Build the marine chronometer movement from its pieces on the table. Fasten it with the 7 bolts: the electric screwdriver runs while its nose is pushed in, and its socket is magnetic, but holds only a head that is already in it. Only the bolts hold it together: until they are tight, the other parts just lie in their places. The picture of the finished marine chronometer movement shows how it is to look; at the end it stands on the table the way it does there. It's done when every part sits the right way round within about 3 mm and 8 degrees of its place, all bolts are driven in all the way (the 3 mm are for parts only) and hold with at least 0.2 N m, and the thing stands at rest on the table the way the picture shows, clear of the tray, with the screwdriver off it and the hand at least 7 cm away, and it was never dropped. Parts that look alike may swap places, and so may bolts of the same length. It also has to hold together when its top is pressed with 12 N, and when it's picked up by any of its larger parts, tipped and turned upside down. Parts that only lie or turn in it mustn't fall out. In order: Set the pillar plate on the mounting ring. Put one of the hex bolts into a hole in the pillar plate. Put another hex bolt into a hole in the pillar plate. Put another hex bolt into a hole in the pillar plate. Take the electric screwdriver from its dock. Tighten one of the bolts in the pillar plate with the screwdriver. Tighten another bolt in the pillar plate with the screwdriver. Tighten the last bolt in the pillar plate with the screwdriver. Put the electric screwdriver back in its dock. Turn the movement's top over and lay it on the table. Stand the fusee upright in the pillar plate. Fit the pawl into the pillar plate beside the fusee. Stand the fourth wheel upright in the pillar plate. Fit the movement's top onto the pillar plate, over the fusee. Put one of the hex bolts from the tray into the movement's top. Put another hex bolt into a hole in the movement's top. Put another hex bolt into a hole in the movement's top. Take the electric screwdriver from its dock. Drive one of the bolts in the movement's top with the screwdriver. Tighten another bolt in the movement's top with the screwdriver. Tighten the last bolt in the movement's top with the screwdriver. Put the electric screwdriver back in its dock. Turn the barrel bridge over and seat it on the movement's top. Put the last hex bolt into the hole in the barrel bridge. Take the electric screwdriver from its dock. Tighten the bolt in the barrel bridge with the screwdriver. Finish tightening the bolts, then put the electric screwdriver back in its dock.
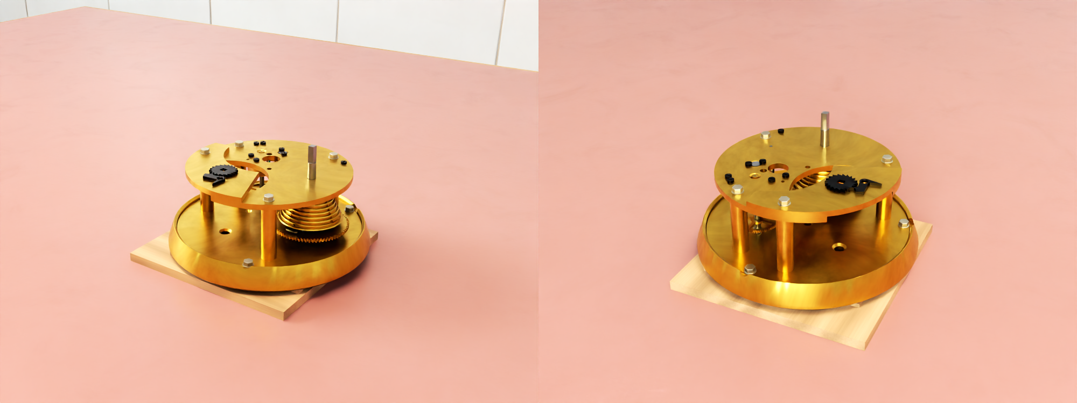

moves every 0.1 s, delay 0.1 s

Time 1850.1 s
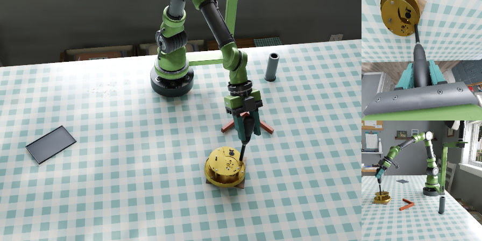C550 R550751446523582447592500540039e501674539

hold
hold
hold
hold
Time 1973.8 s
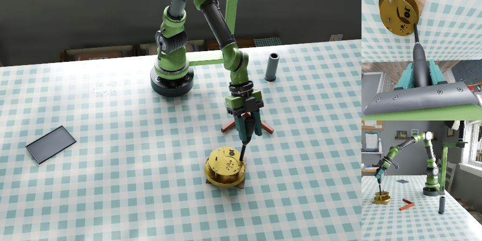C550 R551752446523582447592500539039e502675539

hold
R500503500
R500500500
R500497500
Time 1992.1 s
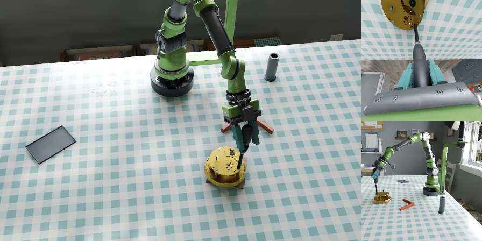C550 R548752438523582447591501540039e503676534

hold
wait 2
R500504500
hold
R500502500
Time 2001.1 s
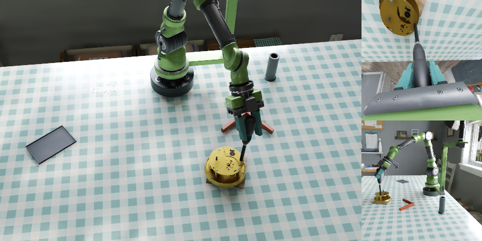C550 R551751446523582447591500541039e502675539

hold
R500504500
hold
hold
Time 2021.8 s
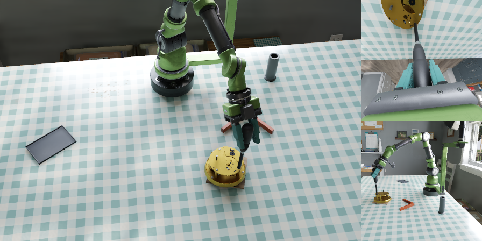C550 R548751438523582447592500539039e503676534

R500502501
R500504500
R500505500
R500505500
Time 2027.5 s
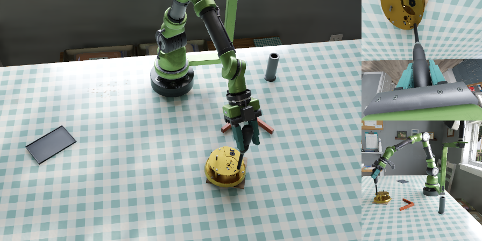C550 R548752438522582447592500540039e503676534

R499498500
R500493501
R501489502
R503486506
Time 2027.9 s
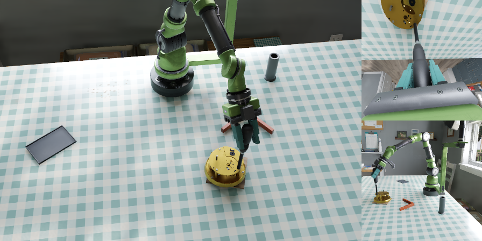C550 R548751439523581447592500539039e503676534

R504491510
R506496515
R506500516
R504504512
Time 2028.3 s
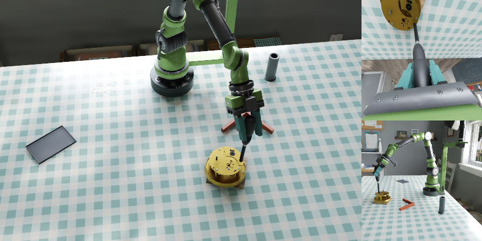C550 R550747444523582447592500539039e502675538

R503506506
R501506502
R500504500
R500503500
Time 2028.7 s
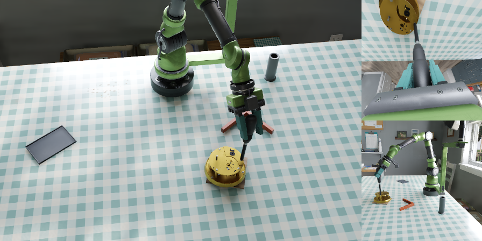C550 R551750446523582447592500539039e502675539

R500503500
R500504501
R500505501
R499506501
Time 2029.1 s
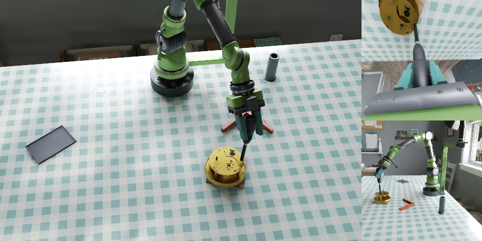C550 R551751446523581447592500539039e502675539

R499507500
hold
R500506501
hold
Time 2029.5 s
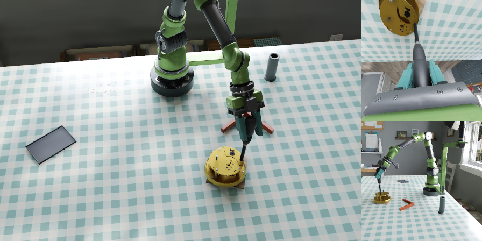C550 R551751446523582447592501540039e502675539

hold
hold
R500504500
hold
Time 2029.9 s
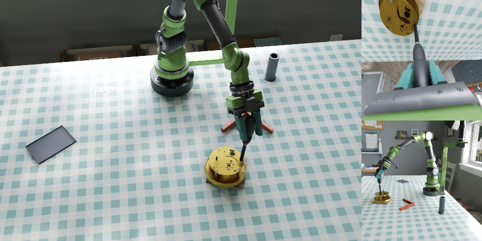C550 R551752446522582447592501540039e502675539

hold
R500503500
R500502500
R500500500
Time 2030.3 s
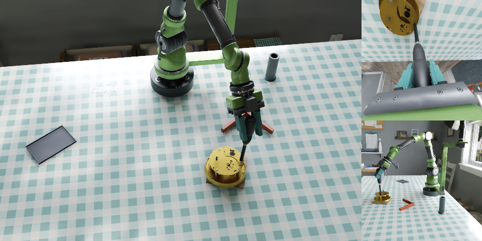C550 R551751446522582447592500540039e502675539

R500499500
R500500500
R500499500
R500500500
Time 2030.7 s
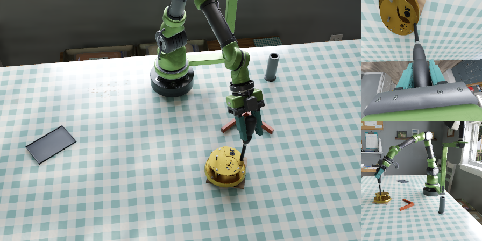C550 R551751446522582447592500540039e502675539

hold
R499502500
R499503500
R499504500
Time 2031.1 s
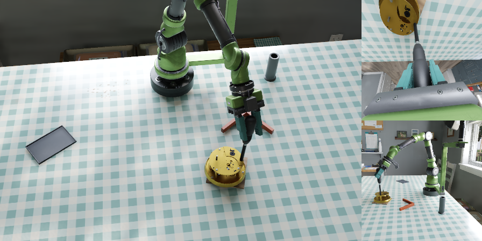C550 R551751446523582447592500539039e502675539

R500505500
hold
hold
R499504500
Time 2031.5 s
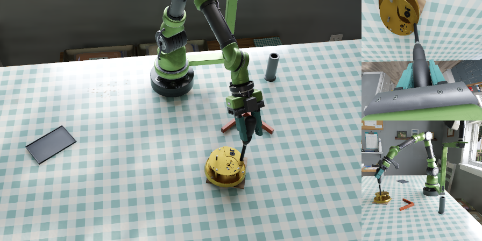C550 R551751446523582447591501541039e502675539

hold
hold
hold
hold
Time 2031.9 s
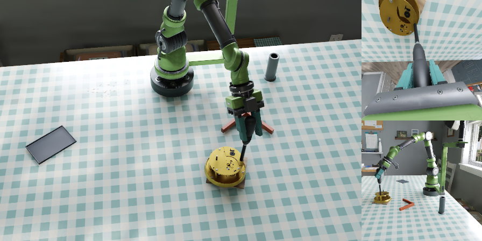C550 R551751446523582447592500540039e502675539

hold
hold
hold
hold
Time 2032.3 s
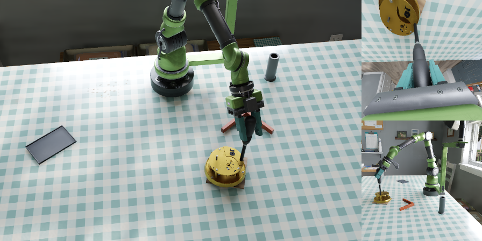C550 R551751446523582447592500540039e502675539

hold
hold
hold
hold
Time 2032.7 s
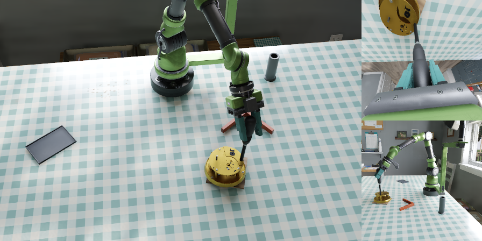C550 R551751446523582447592500540039e502675539

hold
hold
hold
hold
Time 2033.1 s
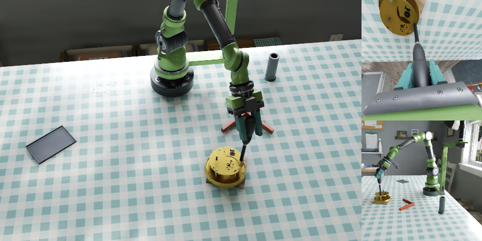C550 R551751446523582447592500539039e502675539

hold
hold
hold
hold
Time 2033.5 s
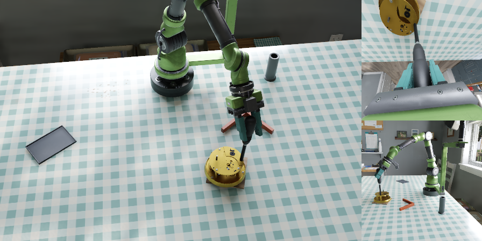C550 R551751446523582447592500539039e502675539

hold
hold
hold
hold
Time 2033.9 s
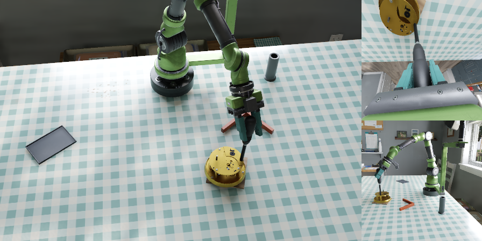C550 R551751446523582447592500539039e502675539

hold
hold
hold
hold
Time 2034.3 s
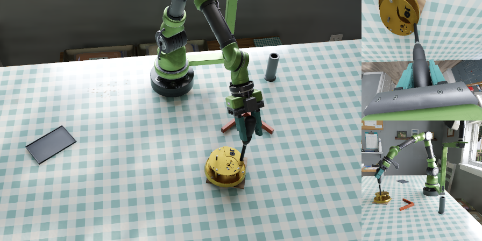C550 R551751446523582447592500539039e502675539

hold
hold
hold
hold
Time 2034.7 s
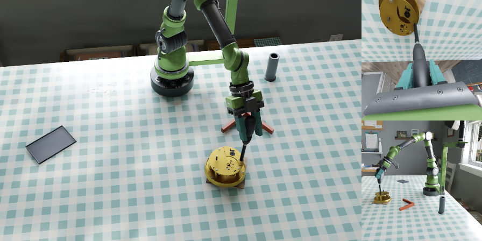C550 R551751446523582447592500539039e502675539

hold
R500502500
R500501500
R500501500
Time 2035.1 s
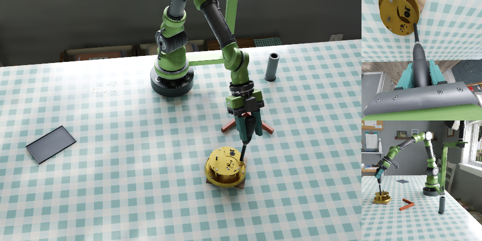C550 R551751446523582447592500539039e502675539

R500500500
R501499500
R501498500
hold
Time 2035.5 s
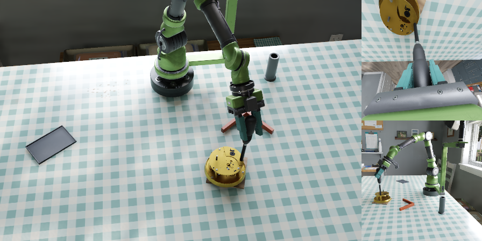C550 R551751446522582447592501539039e502675539

hold
R500498500500500499500
hold
hold
